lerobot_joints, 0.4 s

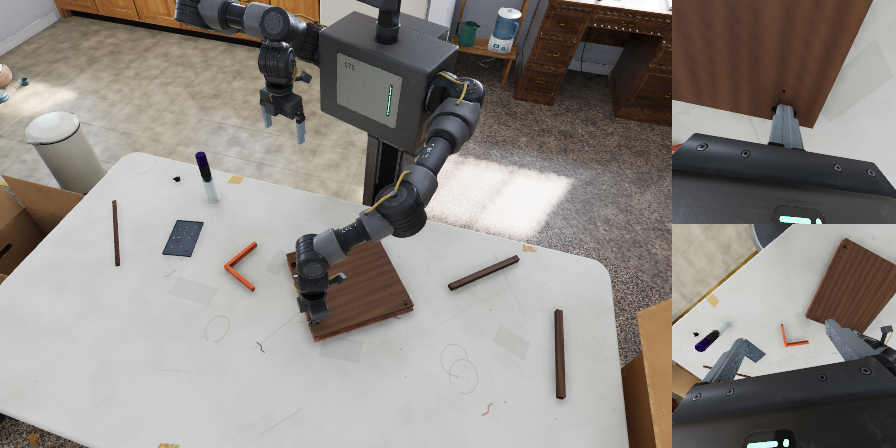R joints 120 20 -83 129 -84 33 -157, 368 -112 408, -1 1 -100, 0 100 1, 110. L joints 81 11 -112 55 -65 6 104, 620 187 47, 0 0 -100, 54 84 0, 0. Torso joints 769. Base. Camera 1070 586 1166, -52 -38 -76, -60 80 1
{"right_j1.pos": 120.5, "right_j2.pos": 19.6, "right_j3.pos": -83.0, "right_j4.pos": 128.5, "right_j5.pos": -83.8, "right_j6.pos": 33.1, "right_j7.pos": -157.4, "right_grip.pos": 100, "left_j1.pos": 81.2, "left_j2.pos": 11.4, "left_j3.pos": -112.1, "left_j4.pos": 55.0, "left_j5.pos": -65.4, "left_j6.pos": 6.1, "left_j7.pos": 104.1, "left_grip.pos": 0, "t1.pos": 769.0, "forward.pos": 0.0, "left.pos": 0.0, "turn_left.pos": 0.0}

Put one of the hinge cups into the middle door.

{"right_j1.pos": 120.5, "right_j2.pos": 19.6, "right_j3.pos": -82.9, "right_j4.pos": 128.6, "right_j5.pos": -83.8, "right_j6.pos": 33.2, "right_j7.pos": -157.3, "right_grip.pos": 100, "left_j1.pos": 82.2, "left_j2.pos": 11.7, "left_j3.pos": -111.4, "left_j4.pos": 56.2, "left_j5.pos": -66.5, "left_j6.pos": 6.1, "left_j7.pos": 104.6, "left_grip.pos": 33, "t1.pos": 768.8, "forward.pos": 0.0, "left.pos": 0.0, "turn_left.pos": 0.0}
